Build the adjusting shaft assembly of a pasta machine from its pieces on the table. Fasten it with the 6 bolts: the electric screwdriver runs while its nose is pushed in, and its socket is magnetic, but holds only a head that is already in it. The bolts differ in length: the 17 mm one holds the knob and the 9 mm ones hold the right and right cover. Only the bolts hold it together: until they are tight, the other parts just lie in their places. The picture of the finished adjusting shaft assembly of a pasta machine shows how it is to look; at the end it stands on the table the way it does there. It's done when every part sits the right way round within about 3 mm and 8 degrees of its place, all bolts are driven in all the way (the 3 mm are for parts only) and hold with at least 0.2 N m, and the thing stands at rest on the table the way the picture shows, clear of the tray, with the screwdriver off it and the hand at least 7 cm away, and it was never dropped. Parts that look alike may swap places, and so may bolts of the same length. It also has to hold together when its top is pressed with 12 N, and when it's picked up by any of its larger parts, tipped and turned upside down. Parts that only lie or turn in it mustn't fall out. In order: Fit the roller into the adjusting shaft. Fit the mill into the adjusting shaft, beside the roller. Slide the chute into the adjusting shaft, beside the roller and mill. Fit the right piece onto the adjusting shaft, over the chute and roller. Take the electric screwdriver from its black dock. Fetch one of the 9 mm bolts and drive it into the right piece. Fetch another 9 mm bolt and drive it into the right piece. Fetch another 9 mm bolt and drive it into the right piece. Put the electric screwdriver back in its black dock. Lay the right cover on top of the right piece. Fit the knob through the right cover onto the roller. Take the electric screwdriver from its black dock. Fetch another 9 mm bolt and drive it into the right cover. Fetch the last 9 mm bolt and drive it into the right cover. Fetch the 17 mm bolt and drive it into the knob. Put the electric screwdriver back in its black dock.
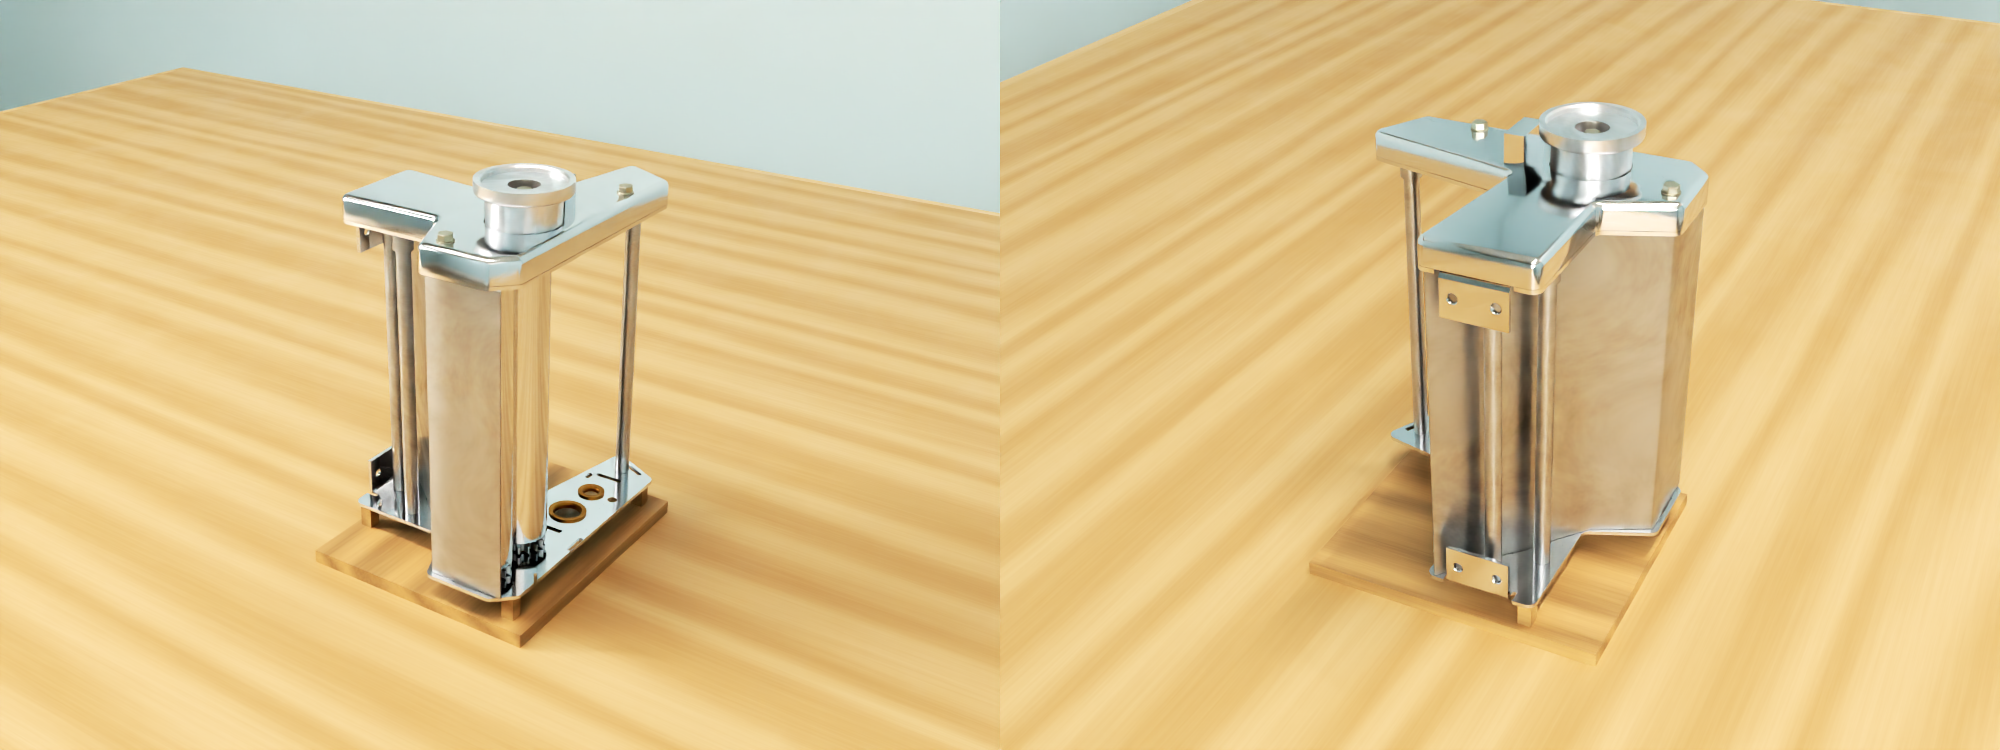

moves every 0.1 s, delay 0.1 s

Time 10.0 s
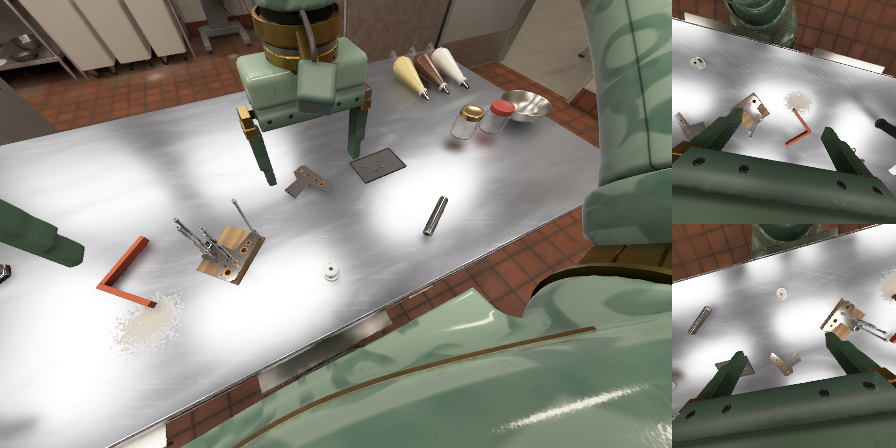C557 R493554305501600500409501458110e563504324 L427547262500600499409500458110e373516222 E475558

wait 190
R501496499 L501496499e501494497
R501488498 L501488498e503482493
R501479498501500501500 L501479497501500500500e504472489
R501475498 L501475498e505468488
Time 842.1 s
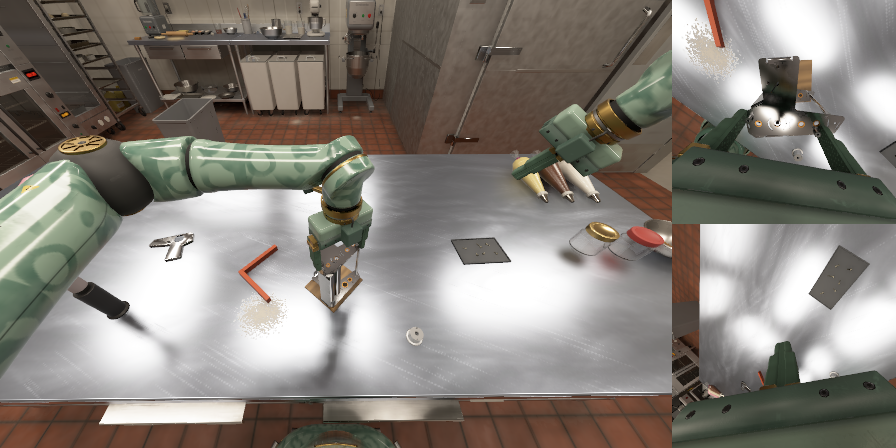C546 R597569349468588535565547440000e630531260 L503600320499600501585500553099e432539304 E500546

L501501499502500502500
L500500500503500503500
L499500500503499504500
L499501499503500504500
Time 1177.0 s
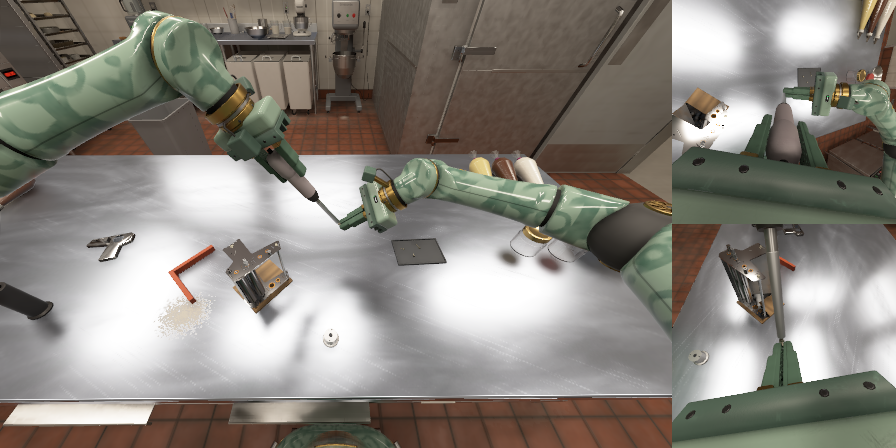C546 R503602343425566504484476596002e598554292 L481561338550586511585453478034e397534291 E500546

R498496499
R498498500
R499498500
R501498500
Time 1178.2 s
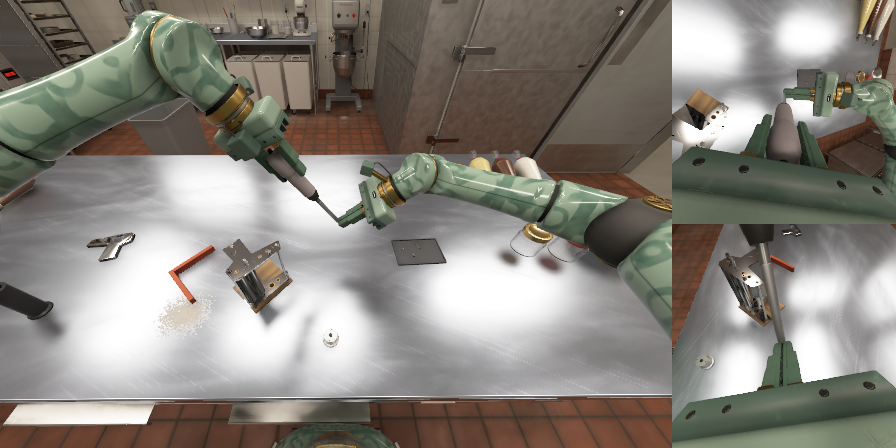C546 R503600344426567502488484598001e596553293 L481561339550586512585453478034e396534291 E500546

R498496497499501500500
R498494498
R497494499
hold
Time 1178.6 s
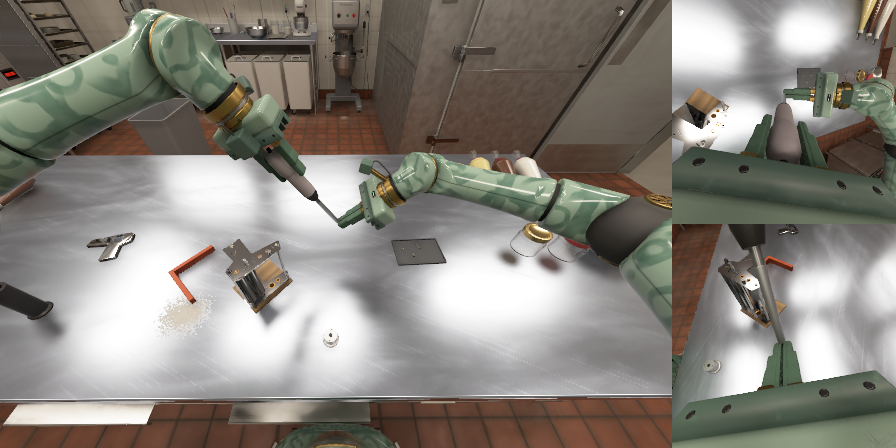C546 R503599343426567501492490599001e596552293 L481560338550586511585453478034e396533291 E500546

hold
hold
R499498499
R501500499
R501501500
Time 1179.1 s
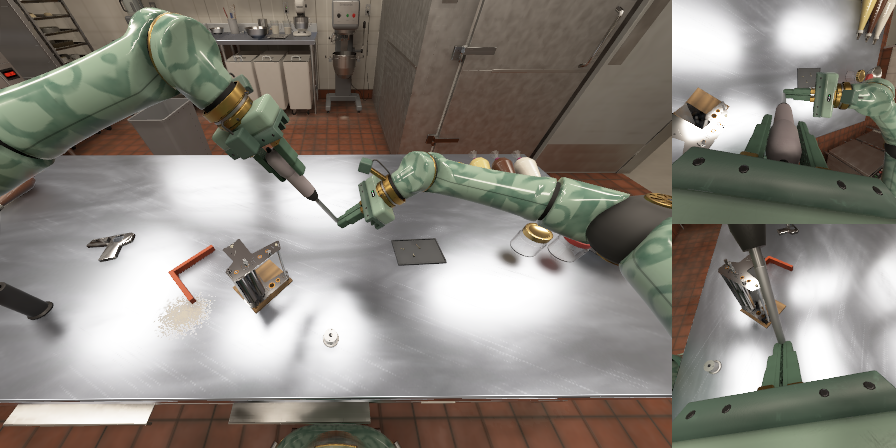C546 R502599343426568501492490599001e596552293 L481560338550586511585453478034e397533291 E500546

hold
R500499499
hold
hold
hold
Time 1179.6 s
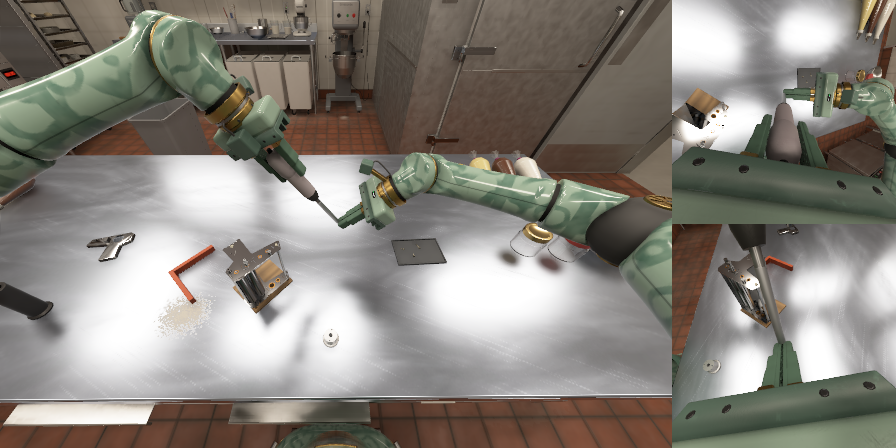C546 R503600343426567501492490599001e596552293 L481561338550586511585453478034e397534291 E500546

hold
hold
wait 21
R500500499500500500514
R500501499500500500509
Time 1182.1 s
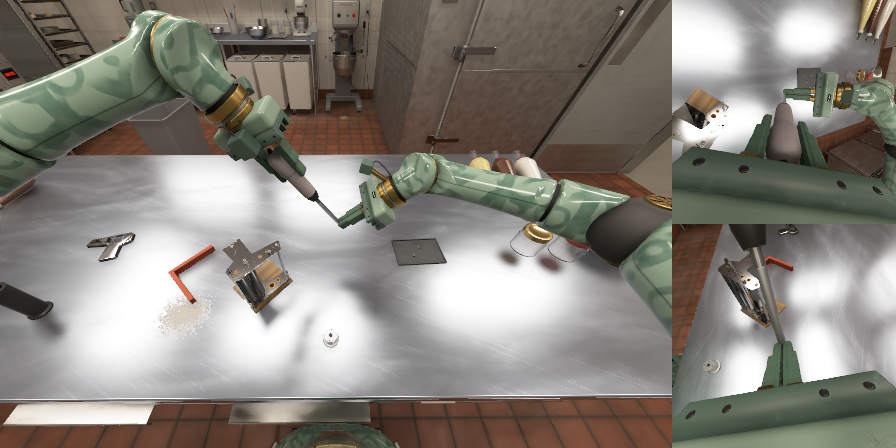C546 R503600343426567501492490599001e596552293 L481561338550586511585453478034e397534291 E500546

hold
hold
hold
hold
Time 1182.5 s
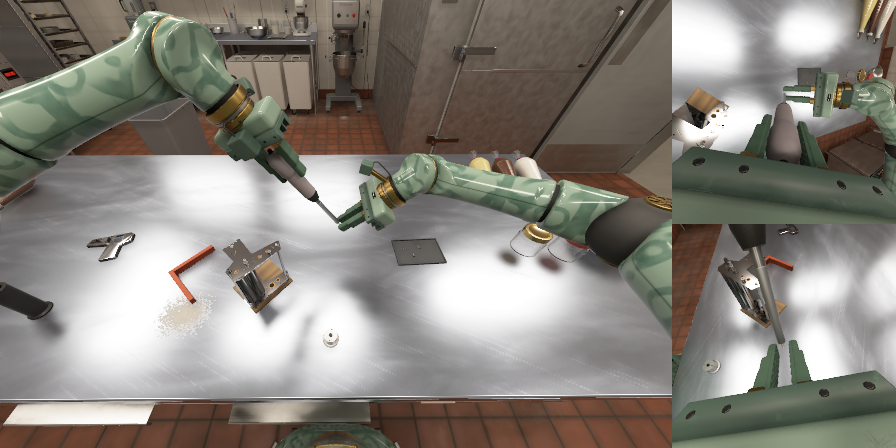C546 R503600343426567501492490599014e596553293 L481561338550586511585453478034e397534291 E500546

R501499500
R507502501
R517505502
R530502502499502499500
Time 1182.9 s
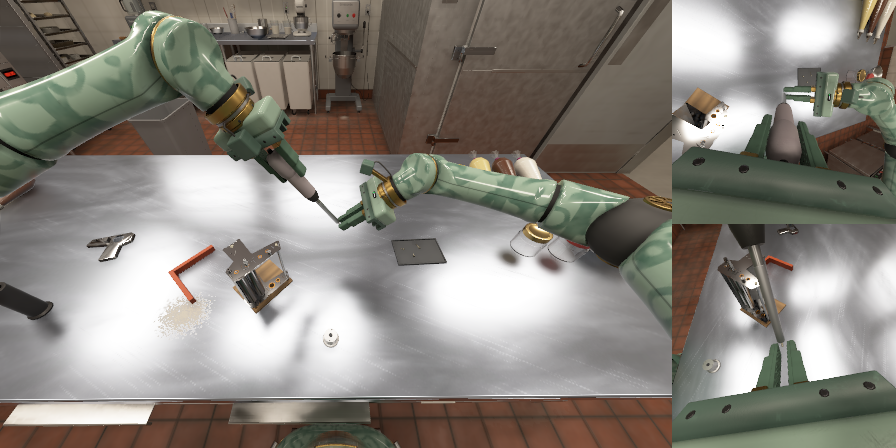C546 R504600343426567501492490599010e597553293 L481561338550586511585453478034e397534291 E500546

R543493503497506497500
R549486503495510495500 L496495498500500501500
R549483503494513494500 L489490496499500503500
R548481503494515493500e526476483 L480487494498500505500
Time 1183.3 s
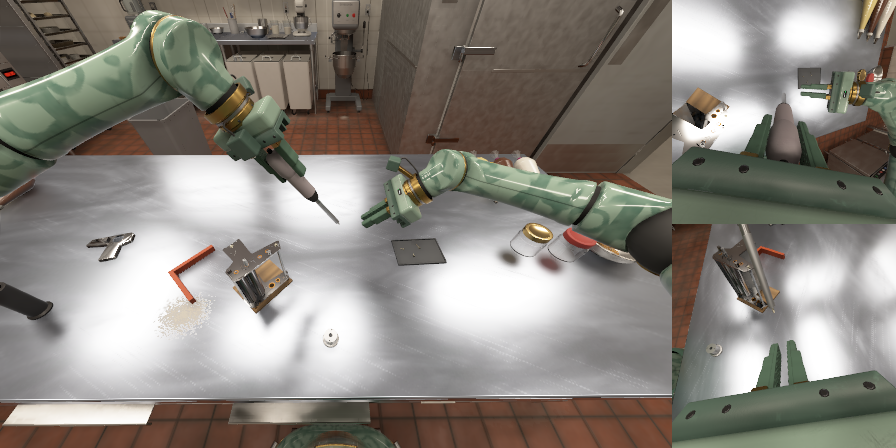C546 R520599344429570504500494600010e606550287 L481560338550586511586453478034e396533291 E500546

R549480503494516493500 L473487492498500508500
R549480503494516494500 L468488490498500511500
R549480503494516494500 L464488488497500513500
R549481502494516494500 L463489487497500514500
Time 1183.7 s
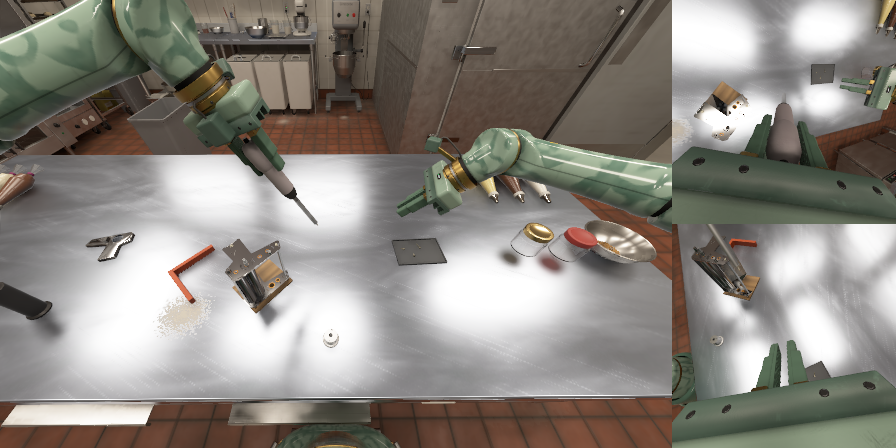C546 R538591345436576512520500598010e617541279 L472556336542591509590461479034e393526288 E500546

R549481502495516495500 L463488487497500514500
R549481501496517495500 L463488487496500514500
R549482501496517495500 L463488487496500515500
R549481502496517495500 L466493488497500513500
